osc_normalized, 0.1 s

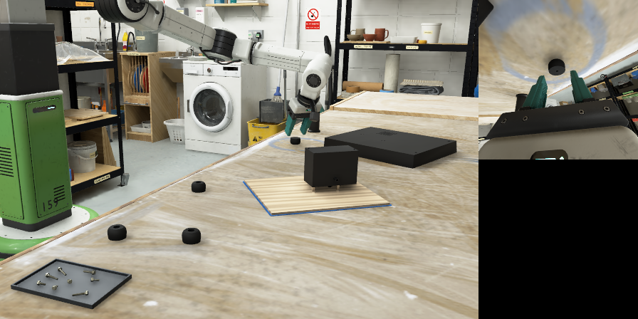R 676 431 48, -40 33 -86, -65 -76 0, 47. Base. Camera 1249 -1096 375, -44 86 -26, 89 46 0

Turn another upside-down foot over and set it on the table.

[0.009, -0.005, -0.051, 0.075, 0.096, -0.003, 0.00, 0.000, 0.000, 0.000]
